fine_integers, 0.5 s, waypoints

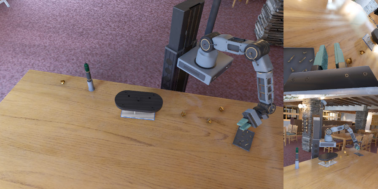R 505 -268 111, -21 -92 -32, -76 -5 65, 20. Base. Camera 580 -1153 1088, -48 48 -73, 69 72 1
50521,-26768,11069,16634,-9506,3984,1957,0,0,0

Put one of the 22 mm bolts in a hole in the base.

51682,-26287,9119,14694,-16957,4273,1457,2,0,1
